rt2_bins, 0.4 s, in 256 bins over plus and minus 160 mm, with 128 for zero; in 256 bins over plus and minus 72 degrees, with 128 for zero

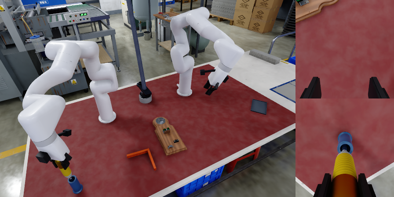R 507 -593 229, 0 1 -100, 62 79 1, 34. L 379 271 240, -21 -37 -91, -87 50 -1, 60. Camera 1057 -404 858, -74 30 -60, 41 91 -6

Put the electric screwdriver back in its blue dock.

0 128 128 117 128 128 128 196 128 128 128 128 128 128 82
